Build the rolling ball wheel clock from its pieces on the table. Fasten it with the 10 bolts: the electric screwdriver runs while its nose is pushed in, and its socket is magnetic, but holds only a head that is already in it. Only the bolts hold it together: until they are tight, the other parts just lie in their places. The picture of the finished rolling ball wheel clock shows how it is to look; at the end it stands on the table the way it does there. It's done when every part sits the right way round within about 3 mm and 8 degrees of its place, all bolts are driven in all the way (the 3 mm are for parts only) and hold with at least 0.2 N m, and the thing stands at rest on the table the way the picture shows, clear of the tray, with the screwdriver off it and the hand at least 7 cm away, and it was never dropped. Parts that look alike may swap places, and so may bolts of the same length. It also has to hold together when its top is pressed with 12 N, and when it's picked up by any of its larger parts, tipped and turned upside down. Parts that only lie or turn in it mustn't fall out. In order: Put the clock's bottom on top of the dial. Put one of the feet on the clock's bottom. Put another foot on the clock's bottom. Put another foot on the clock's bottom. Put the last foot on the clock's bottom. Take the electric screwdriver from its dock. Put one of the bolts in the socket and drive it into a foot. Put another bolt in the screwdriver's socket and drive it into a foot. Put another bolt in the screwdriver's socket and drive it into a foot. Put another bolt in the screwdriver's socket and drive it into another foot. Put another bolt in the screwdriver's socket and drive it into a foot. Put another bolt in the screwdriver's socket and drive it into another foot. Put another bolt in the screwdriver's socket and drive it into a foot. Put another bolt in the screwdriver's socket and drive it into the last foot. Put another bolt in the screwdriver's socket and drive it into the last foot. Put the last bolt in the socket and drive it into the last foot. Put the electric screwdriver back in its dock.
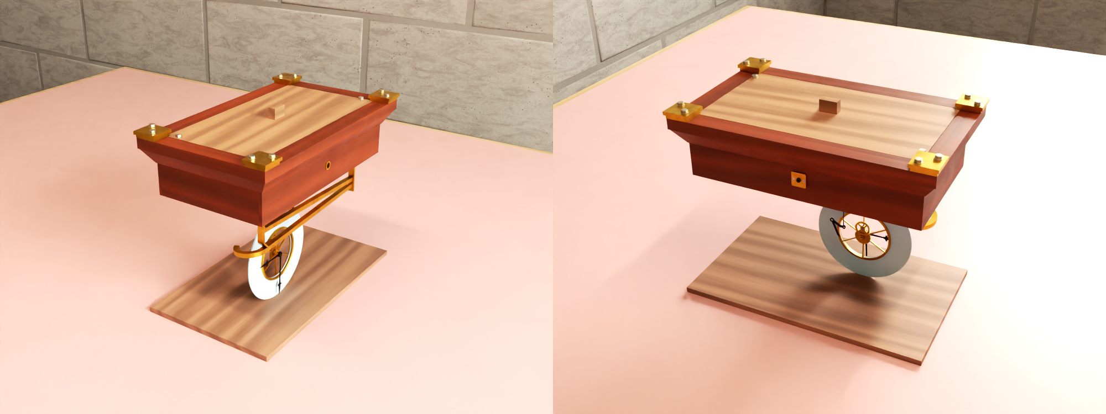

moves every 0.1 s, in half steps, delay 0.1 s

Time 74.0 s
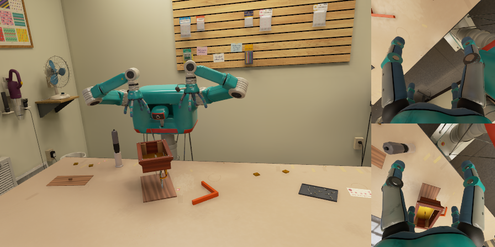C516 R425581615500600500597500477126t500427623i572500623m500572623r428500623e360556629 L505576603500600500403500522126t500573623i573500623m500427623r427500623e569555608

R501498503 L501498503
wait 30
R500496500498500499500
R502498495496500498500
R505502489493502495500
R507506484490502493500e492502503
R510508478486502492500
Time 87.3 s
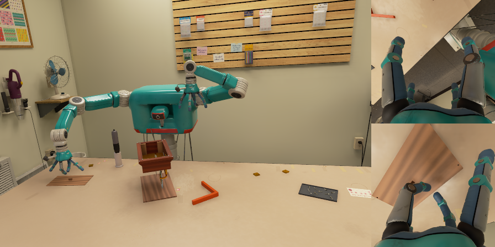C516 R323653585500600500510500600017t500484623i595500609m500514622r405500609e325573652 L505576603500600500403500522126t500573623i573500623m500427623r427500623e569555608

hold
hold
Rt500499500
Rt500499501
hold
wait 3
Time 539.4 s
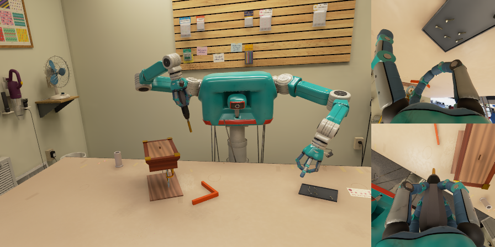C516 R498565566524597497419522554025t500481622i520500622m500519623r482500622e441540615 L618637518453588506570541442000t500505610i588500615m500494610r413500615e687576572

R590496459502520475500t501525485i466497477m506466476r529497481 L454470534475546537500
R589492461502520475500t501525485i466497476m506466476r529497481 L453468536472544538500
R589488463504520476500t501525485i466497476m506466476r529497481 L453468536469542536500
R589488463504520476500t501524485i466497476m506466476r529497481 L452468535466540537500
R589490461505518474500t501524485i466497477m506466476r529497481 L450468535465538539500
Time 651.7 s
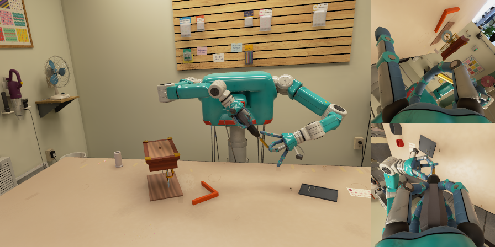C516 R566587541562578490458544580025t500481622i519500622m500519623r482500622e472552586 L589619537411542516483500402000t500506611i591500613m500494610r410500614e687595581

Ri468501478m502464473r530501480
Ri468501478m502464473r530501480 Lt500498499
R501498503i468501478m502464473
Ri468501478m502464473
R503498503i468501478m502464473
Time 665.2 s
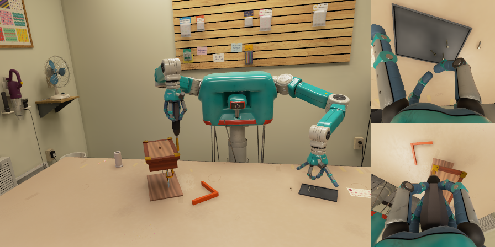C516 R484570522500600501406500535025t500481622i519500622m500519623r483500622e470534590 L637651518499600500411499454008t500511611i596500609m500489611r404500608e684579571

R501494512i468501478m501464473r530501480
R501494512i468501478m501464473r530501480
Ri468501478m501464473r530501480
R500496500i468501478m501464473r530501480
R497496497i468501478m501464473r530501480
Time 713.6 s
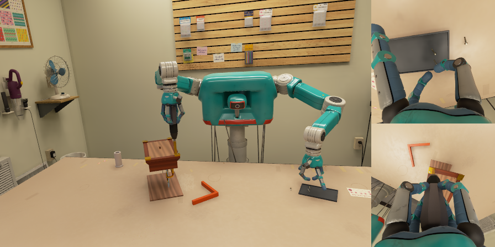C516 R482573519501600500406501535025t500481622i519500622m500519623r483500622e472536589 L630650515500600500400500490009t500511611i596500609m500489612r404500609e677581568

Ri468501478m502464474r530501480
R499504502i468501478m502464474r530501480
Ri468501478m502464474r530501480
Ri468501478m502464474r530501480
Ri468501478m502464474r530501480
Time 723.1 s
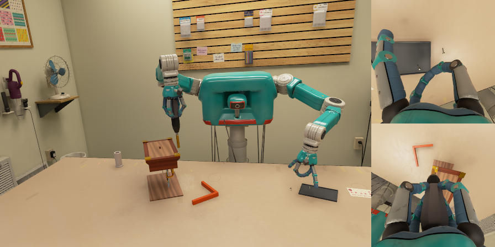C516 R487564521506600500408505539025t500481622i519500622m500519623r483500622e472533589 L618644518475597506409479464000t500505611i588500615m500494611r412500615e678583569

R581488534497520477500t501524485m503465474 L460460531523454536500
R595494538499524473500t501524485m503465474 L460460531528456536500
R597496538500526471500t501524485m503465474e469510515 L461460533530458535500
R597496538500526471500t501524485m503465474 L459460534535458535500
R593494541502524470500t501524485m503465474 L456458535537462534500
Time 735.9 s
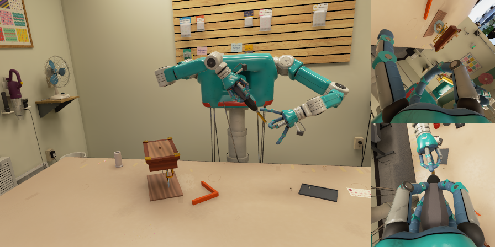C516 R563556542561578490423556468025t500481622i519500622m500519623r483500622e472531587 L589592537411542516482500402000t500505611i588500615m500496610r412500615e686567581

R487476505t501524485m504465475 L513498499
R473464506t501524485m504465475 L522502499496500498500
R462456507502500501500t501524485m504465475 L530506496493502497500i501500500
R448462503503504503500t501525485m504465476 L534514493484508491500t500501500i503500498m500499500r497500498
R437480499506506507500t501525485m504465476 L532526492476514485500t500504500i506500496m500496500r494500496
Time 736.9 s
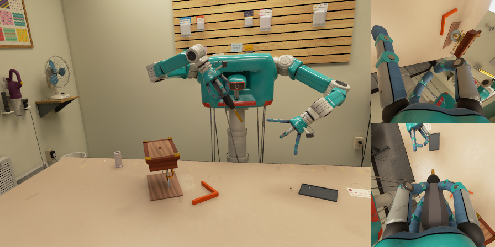C516 R534552538549587492414548483025t500481622i519500622m500519623r483500622e460525594 L602607531429569515454471416008t500511611i594500611m500489611r405500610e685563578

R414532482510516517500t501524485m504465475r528500482 L516554488461538470500
R412532481510516517500t501524485m504465475 L518556488464542467500i502500498
R408526481510516517500t501524485m504465475 L518556484466544468500
R404516484510516517500t501525485m504465475 L516556483469546467500
R403506488508516517500t501525485m504465475 L515556485473548466500
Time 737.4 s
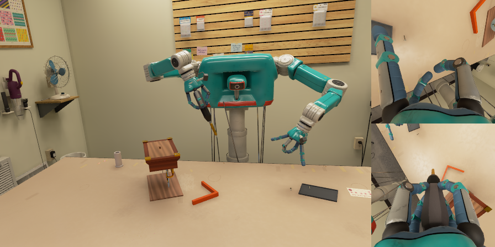C516 R509562532534594495406534501025t500481622i519500622m500519623r483500622e455525598 L607625527459591509417467454009t500511611i594500611m500489611r406500610e678561572

R403498488507516518500t501524485m504465475 L515554485478548466500i502500498
R402494485507518518500t501524485m504465475 L518558484480548465500
R405494482505518518500t501525485m504465475 L518558484483542469500
R408498481505516518500t501525485m504465475 L515558487487536475500i502500498
R407496483505516518500t501524485m504465475 L510552491491526481500
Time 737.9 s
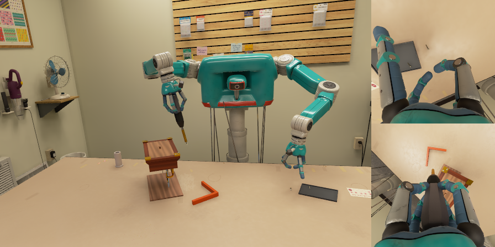C516 R481563527517599497403517518025t500481622i519500622m500519623r483500622e455521598 L613642521492600502400492500009t500511611i593500612m500489611r406500610e665563567

R408494481505518518500t501524485m504465475 L506544496495516487500i502500498
R420496484503516517500t501524485m504465475 L502530501i502500498
R436502487502512514500t501525485m504465475 L499518502i502500498
R456510491502508510500t501525485m504465475 L499508502i502500498
R471518496501506507500t501524485m504465475
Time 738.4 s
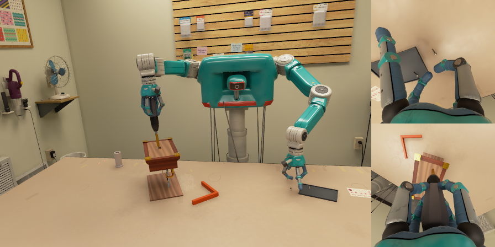C516 R459564522502600500405502532025t500481622i519500622m500519623r483500622e462520593 L614651520500600500401500510009t500511611i591500613m500489611r405500610e659567568

R486516498t501524485m504465475
R496508500t501524485m504465475 Li504500497
Rt501525485m504465475
R501496503t501525485m504465475
Rt501524485m504465475 Li503500497
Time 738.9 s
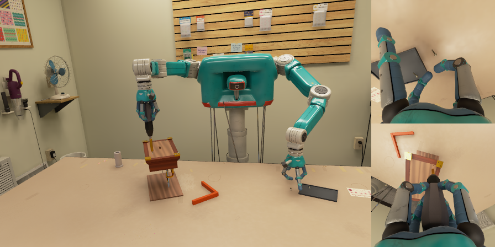C516 R456568521500600500406500534025t500481622i519500622m500519623r483500622e462521593 L614652520500600500401500510009t500511611i592500612m500489611r405500610e659567568

Rt501524485m504465475 Li503500497
Rt501524485m504465475 Li503500497
Rt501525485m504465475 Li502500498
Rt501525485m504465475
Rt501524485m504465475
Rt501524485m504465475 Li502500498
Rt501524485m504465475 Li502500498
Rt501525485m504465475 Li502500498
Rt501525485m504465475
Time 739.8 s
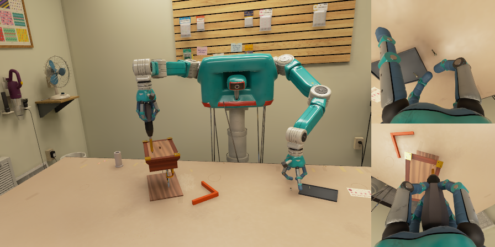C516 R455568521500600500406500534025t500481622i519500622m500519623r483500622e462521593 L614652520500600500401500510009t500511611i590500614m500489611r405500610e659567568

Rt501524485m504465475 Li504500497
Rt501524485m504465475
R501496498t501524485m504465475
R503498493t501525485m504465475 Li503500497
R504502491499500502500t501525485m504465475 Li503500497
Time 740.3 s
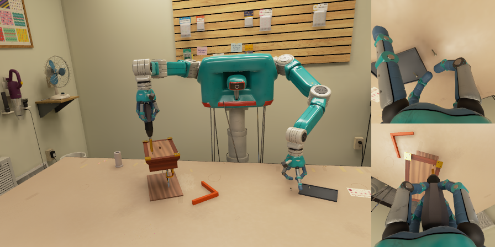C516 R456569520500600500406500534025t500481622i519500622m500519623r483500622e464521592 L614652520500600500401500510009t500511611i594500611m500489611r405500610e659567568

R503504493t501524485m504465475
R502504495t501524485m504465475 Li502500498
R503500499t501524485m504465475
Rt501525485m504465475
R501496503t501524485m504465475 Li502500498
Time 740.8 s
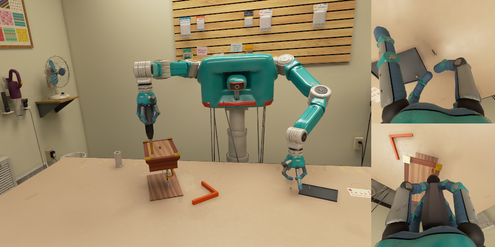C516 R456571518499600500406499534025t500481622i519500622m500519623r483500622e467522590 L614652520500600500401500510009t500511611i592500612m500489611r405500610e659567568

Rt501524485m504465475 Li502500498
Rt501524485m504465475 Li502500498
Rt501525485m504465475
Rt501525485m504465475
Rt501524485m504465475
Rt501524485m504465475
Rt501524485m504465475
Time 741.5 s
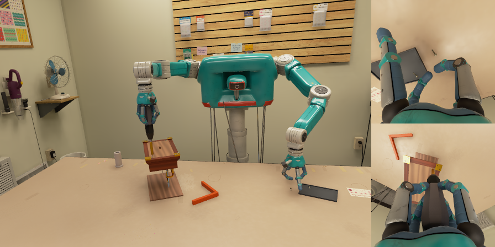C516 R456571518499600500406499534025t500481622i519500622m500519623r483500622e467522590 L614652520500600500401500510009t500511611i590500614m500489611r405500610e659567568

Rt501525485m504465475
Rt501525485m504465475
R501496503t501524485m504465475
Rt501524485m504465475
R503498503t501524485m504465475
R503498503t501525485m504465475
R501498503t501525485m504465475
R501498503t501524485i466500473m504465475
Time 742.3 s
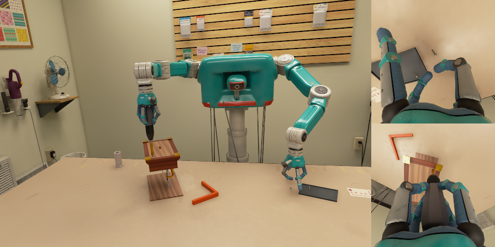C516 R456572518499600500406499534025t500481622i519500622m500519623r483500622e467523590 L614652520500600500401500510009t500511611i590500614m500489611r405500610e659567568

R501498503t501524485m504465475
R501498503t501524485m504465475
R501498503t501524485m504465475
R501498503t501524485m504465475
R500498504t501525485m504465475
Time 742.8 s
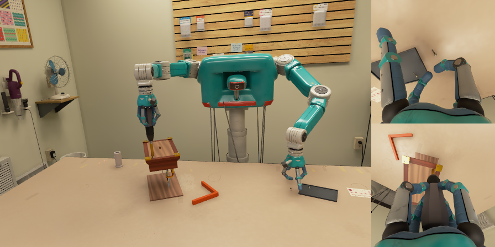C516 R456573518499600500406499534025t500481622i519500622m500519623r483500622e467524590 L614652520500600500401500510009t500511611i590500614m500489611r405500610e659567568

Rt501525485m504465475
Rt501524485m504465475
Rt501524485m504465475
Rt501524485m504465475
Rt501524485m504465475
R501494503t501524485m504465475
Rt501524485m504465475
Rt501524485m504465475
Rt501524485m504465475
Rt501524485m504465475
Rt501524485m504465475
Rt501524485m504465475
Rt501524485m504465475
Rt501524485m505465475
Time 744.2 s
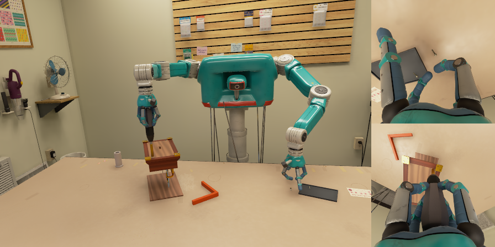C516 R456573518499600500406499534025t500481622i519500622m500519623r483500622e467524590 L614652520500600500401500510009t500511611i590500614m500489611r405500610e659567568

Rt501524485m505465475
R501496503t501524485m505465475
R501500503t501524485m505465475
R501504503t501524485m505465475
R501508503t501524485i467500475m505465475
Rt501524485m505465475
Rt501524485m505465475
Rt501524486m505465476
Rt501524486m505465476
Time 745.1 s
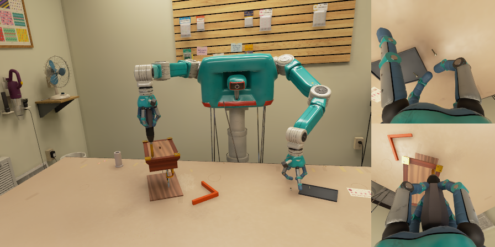C516 R456574518499600500406499534025t500481622i519500622m500519623r483500622e467524590 L614652520500600500401500510009t500511611i590500614m500489611r405500610e659567568

Rt501524485m505465475
Rt501524485m505465475
R498506504t501524485m505465475
Rt501524486i466500475m505465476r527500483
Rt501524485m505465475
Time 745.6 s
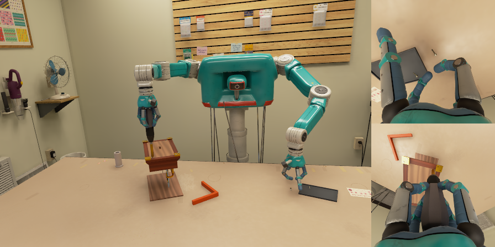C516 R456574518499600500406499534025t500481622i519500622m500519623r483500622e467524590 L614652520500600500401500510009t500511611i590500614m500489611r405500610e659567568

Rt501524485m505465475
R501506503t501524485m505465475
Rt501524485m505465475
Rt501524485i467500475m505465475
Rt501524485m505465475
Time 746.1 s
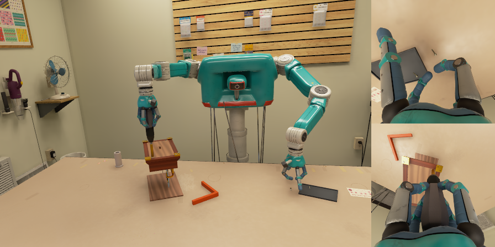C516 R456574518499600500406499534025t500481622i519500622m500519623r483500622e467524590 L614652520500600500401500510009t500511611i590500614m500489611r405500610e659567568

R499508502t501524485m505465475
Rt501524485m505465475
Rt501524485m505465475
Rt501524485m505465475
Rt501524485m505465475
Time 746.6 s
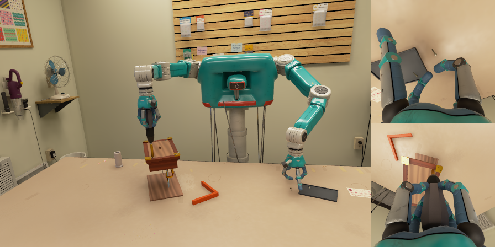C516 R456575518499600500406499534025t500481622i519500622m500519623r483500622e467524590 L614652520500600500401500510009t500511611i590500614m500489611r405500610e659567568

R500506504t501524485m505465475
Rt501524485m505465475 L499498502500502500500
Rt501524485m505465475 L496502498
Rt501524485m505465475 L492508494500504500500
Rt501524485m505465475 L483516488500506500500
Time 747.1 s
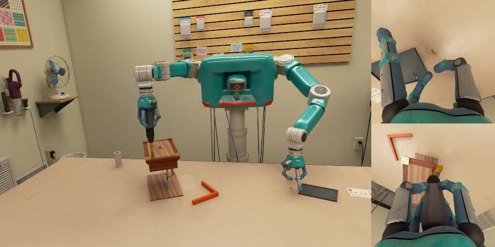C516 R456575518499600499406499534025t500481622i519500622m500519623r483500622e466524590 L613653520500600500401500511009t500511611i590500614m500489611r405500610e657568568

Rt501524485m505465475 L478526486500506500500
R498506504t501524485m505465475 L481530489500504500500
Rt501524485m505465475 L489526495498504499500
R499506502t501524485m505465475 L494520499
Rt501524485m505465475 L499514502
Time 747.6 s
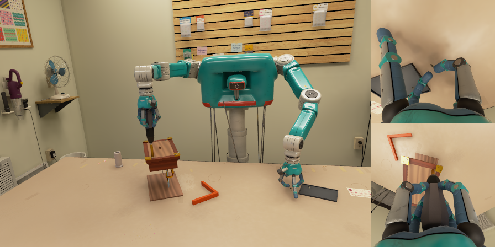C516 R456575518499600499406499534025t500481622i519500622m500519623r483500622e467525590 L609660517500600500401500516009t500511611i590500614m500489611r405500610e646572568

Rt501524485m505465475 L502510501
Rt501524485m505465475 L502508501
Rt501524485m505465475 L499504502i504500496
Rt501524485m505465475 Li505500496
R499508502t501524485m505465475
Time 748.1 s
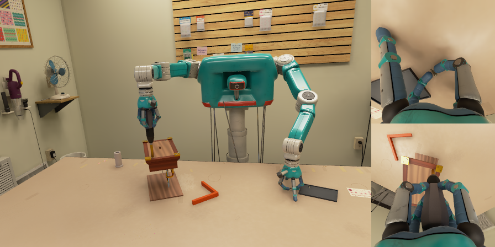C516 R456575518499600499406499534025t500481622i519500622m500519623r483500622e467525590 L609663517500600499401500516009t500511611i591500613m500489611r405500610e645573569

Rt501524485m505465475 Lt500498501i506500494m500502501r499500499
Rt501524485m505465475 Lt500496501i504500497m500504501
Rt501524485m505465475
Rt501524485m505465475 Lt500495500m500505500
Rt501524485m505465475 Lt500495500m500505500
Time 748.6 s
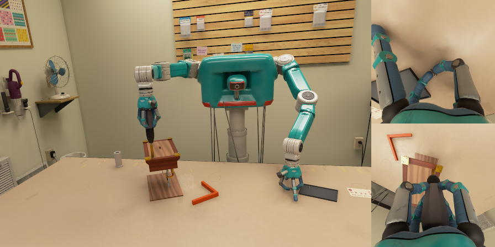C516 R456575518499600499406499534025t500481622i519500622m500519623r483500622e467525590 L609663517500600499401500516003t500507611i596500609m500491611r405500610e644573569

Rt501524485m505465475 Lm500505500
Rt501524485m505465475 Lt500500499m500501499
R501506503t501524485m505465475 L501502503t500498497i497500503m500505496r500500499
Rt501524485m505465475 Li495500504r502500502
R499506502t501524485m505465475 Lt500497498i495500504r503500502
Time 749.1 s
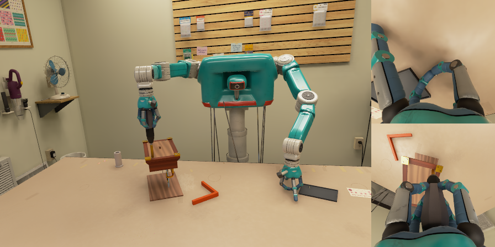C516 R456575518499600499406499534025t500481622i519500622m500519623r483500622e466525590 L609663517500600500401500516000t500505610i596500609m500494610r406500610e644573569

Rt501524485m505465475 Li495500504r503500503
Rt501524485m505465475 Li495500504
Rt501524485m505465475 Li495500504r505500504
R499506502t501524485i466500475m505465475 Li495500504
Rt501524485m505465475 Li495500504m500505497
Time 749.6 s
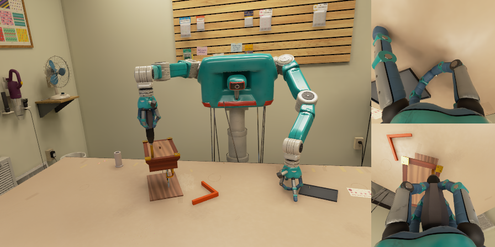C516 R456575518499600500406499534025t500481622i519500622m500519623r483500622e467525590 L609663517500600500401500516000t500505610i592500612m500494610r407500611e644573569

Rt501524485m505465475 L501498503t500496497m500506496r505500504
R501506503t501524485m505465475 L502496501t500497498m500505497
Rt501524485m505465475 L502490501i495500504m500504498r505500504
R498506504t501524486i467500476m505465476 L501484503t500498499m500503498
Rt501524486m505465476 L499482502i498500501m500503498
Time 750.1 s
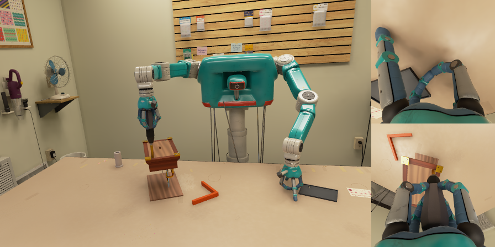C516 R456576518499600499406499534025t500481622i519500622m500519623r483500622e466525590 L609662517500600500401500516000t500505610i589500615m500494610r410500614e646572568

Rt501524485i467500475m505465475 L499478502r501500500
Rt501524485i466500475m505465475 L499480502t500499499i502500499r499500499
Rt501524485m505465475 Li504500497m500502499
R499508502t501524485i467500475m505465475 Lr501500501
Rt501524486m505465476 Lr502500501
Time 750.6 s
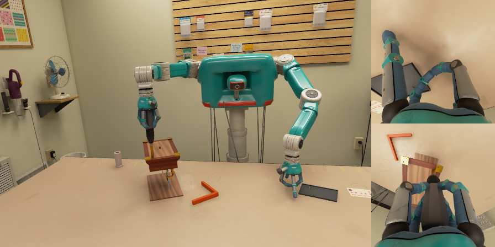C516 R456576518499600500406499534025t500480622i519500622m500519623r483500622e467525590 L609659517500600500401500516000t500505610i587500616m500494611r411500615e648570568

R501506503t501524485m505465475 L499496502i504500497r501500501
Rt501524485m505465475 Lr499500499
Rt501524485m505465475 Lr500500499
Rt501524485m505465475 Lr497500498
Rt501524485m505465475
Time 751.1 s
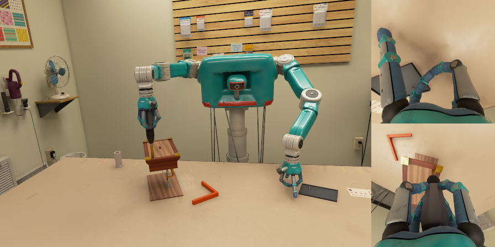C516 R456576518499600500406499534025t500480622i519500622m500519623r483500622e467525590 L609658517500600500401500516000t500505610i590500614m500494611r414500617e648570568

Rt501524485m505465475
Rt501524485m505465476r527499483
Rt501524485m505465476r527499483
Rt501524485m505465476r527499483
Rt501524485m505465476r527499483
Rt501524485m505465476r527499483
Rt501524485m505465476r527499483
Rt501524485m505465476r527499483
Rt501524485i467499475m505465476r527499483
Rt501524485i467499475m505465476r527499483
Rt501524485i467499475m505465476r527499483
Rt501524485i467499475m505465476r527499483
Rt501524485i467499475m505465476r527499483
Rt501524485i467499475m505465476r527499483
Rt501524485i467499475m505465476r527499483
Rt501524485i467499475m505465476r527499483
Rt501524485i467499475m505465476r527499483 Lt500499500
Rt501524485i467499475m505465476r527499483
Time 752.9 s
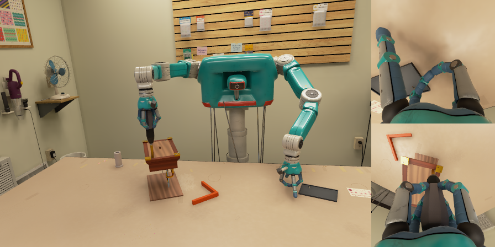C516 R456576518499600500406499534025t500480622i519500622m500519623r483500622e467525590 L609658517500600500401500516000t500505610i591500613m500494611r410500614e648570568

Rt501524485i467499475m505465476r527499483
Rt501524485i467499475m505465476r527499483 Li501500499
Rt501524485i467499475m505465476r527499483
Rt501524485i467499475m505465476r527499483
Rt501524485i467499475m505465476r527499483
Rt501524485i467499475m505465476r527499483
Rt501524485i467499475m505465476r527499483
Rt501524485i467499475m505465476r527499483
Rt501524485i467499475m505465476r527499483
Rt501524485i467499475m505465476r527499483
Rt501524485i467499475m505465476r527499483
Rt501524485i467499475m505465476r527499483
Rt501525485i467499475m505465476r527499483
Rt501525485i467499475m505465476r527499483 Lt500498499
Rt501524485i467499475m505465476r527499483
Rt501524485i467499475m505465476r527499483
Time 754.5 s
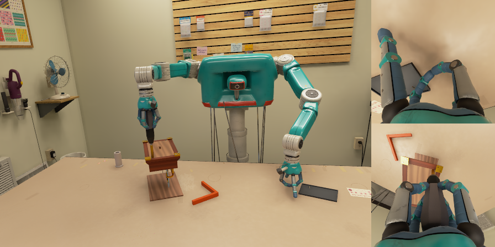C516 R456576518499600500406499534025t500481622i519500622m500519623r483500622e467525590 L609658517500600500401500516000t500505611i589500614m500494611r410500614e648570568

Rt501524485i467499475m505465476r527499483 L499492502m500503498
R499500502t501525485i467499475m505465476r527499483 L499484502t500499499
R499490502t501525485i467499475m505465476r527499483 L498472504503494503500
R501480503t501524485i466499475m505465476r527499483 L494462504504486511500
R501468503t501524485i466499474m505465476r527499483 L492454508506476516500
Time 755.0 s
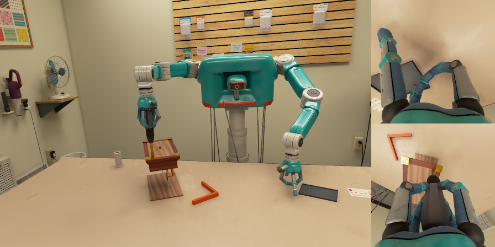C516 R456575518499600500406499534025t500481622i519500622m500519623r483500622e467524590 L608655518498600501401498513000t500505611i590500614m500494611r410500614e653568567

R505452504t501524485i465499473m505465475r527499483 L490454517511464525500
R514452508499502497500t501524485i466499473m505465475r527499482 L488456523515456531500
R526460509499506493500t501524485i466499474m505465475r527499483 L484460526518450534500
R544470515500508491500t501524485i466499474m505465475r527499483 L481462524521448536500
R565480522499512488500t501524485i466499474m505465475r527499483 L480462526526450535500
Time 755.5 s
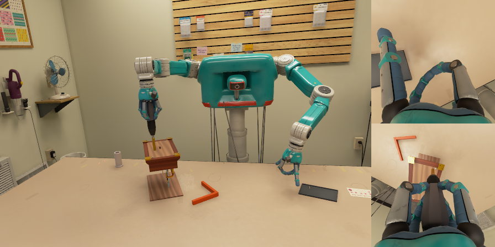C516 R460565519503600500407503537025t500481622i519500622m500519623r483500622e464520592 L604643523470595507408473472000t500505611i590500614m500494611r410500614e667568571

R582488527497516483500t501524485i466499474m505465476r527499483e459498528 L479460528530452535500
R590492533498518479500t501524486i466499474m505465476r527499483 L481458529534452532500
R595494538501518478500t501524485i465499473m505465475r527499483 L481458529538454532500
R599492533499518478500t501524485i465499473m505465475r527499483 L479458528540458533500m500502499
R600494531499520478500t501524485i466499474m505465476r527499483 L479460528543460532500
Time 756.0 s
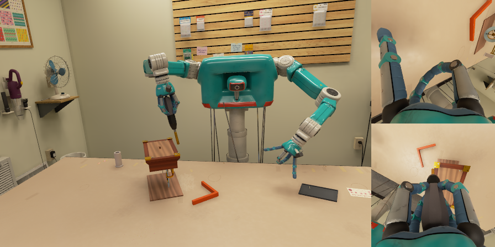C516 R484564527519598497415518550025t500481622i519500622m500519623r483500622e455521598 L597632530437577513443465426000t500505611i590500614m500494611r410500614e676574578

R602494532501520478500t501524485i466499474m505465475r527499483 L479460528547464532500
R597494532503518479500t501524485i466499474m505465475r527499483 L482460527548468530500
R594496530503518479500t501524485i465499473m505465475r527499483 L483464523543472526500
R592498530503518477500t501524485i465499473m505465475r527499483 L486470518536478522500
R592500534503516477500t501524485i466499474m505465476r527499483 L487478514526486516500e496514520
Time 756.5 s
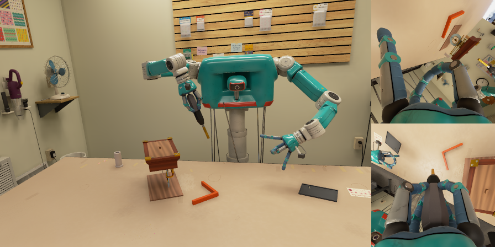C516 R512564535537593493431532565025t500481622i519500622m500519623r483500622e454525599 L591622536415549516477491403000t500505611i590500614m500494611r410500614e679579585

R594500535503516479500t501525485i466499474m505465475r527499483 L491488509514492508500t500498499
R599496533503516477500t501525485i466499474m505465476r527499483 L498494505
R598496530505516478500t501524485i465499473m505465475r527499483
R590496524506514481500t501524485i465499473m505465475r527499483
R573502517505512485500t501524485i466499474m505465475r527499483
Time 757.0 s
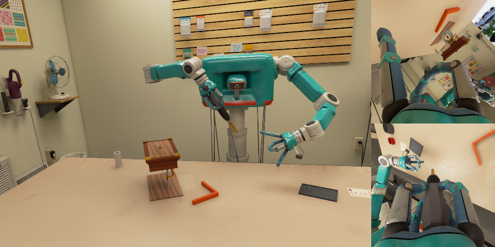C516 R539564544554584490449541576025t500481622i519500622m500519623r483500622e457529596 L590620538411543515483499401000t500505611i590500614m500494611r410500614e679580587

R561512511503508488500t501525485i466499474m505465475r527499483 L499496502500500500500
R550522505501504492500t501525485i466499474m505465475r527499483
R547536497t501525485i466499474m505465476r527499483
R543544493t501524485i466499474m505465475r527499483
R537544496t501524485i466499474m505465475r527499483
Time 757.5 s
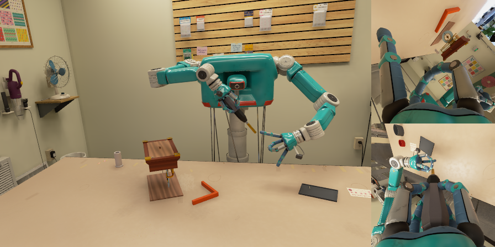C516 R555572545560580490457543579025t500481622i519500622m500519623r483500622e465535591 L589620538411543515483499401000t500505611i590500614m500494611r410500614e679580587

R527534499t501525485i466499474m505465475r527499483
R518520499t501525485i466499474m505465476r527499483
R509508500t501525485i466499474m505465475r527499483
R503500499t501524485i466499474m505465475r527499483
Rt501524485i466499474m505465475r527499483
